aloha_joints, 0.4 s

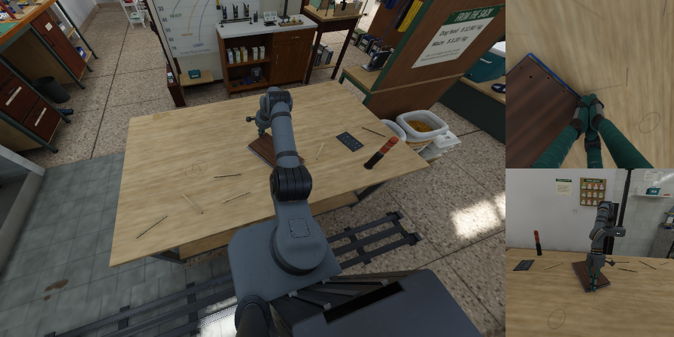R joints 11 1 69 63 -4 37 36, 765 -132 20, 28 0 -96, 85 46 25, 2. Torso joints 745. Base. Camera 10 149 807, 54 -16 -83, -29 -96 0
[0.192, 0.021, 1.199, 1.105, -0.064, 0.652, 0.635, 0.01, 0.745, 0.000, 0.000, 0.000]

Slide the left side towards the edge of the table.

[0.192, 0.026, 1.187, 1.098, -0.158, 0.807, 0.635, 0.00, 0.745, 0.000, 0.000, 0.000]
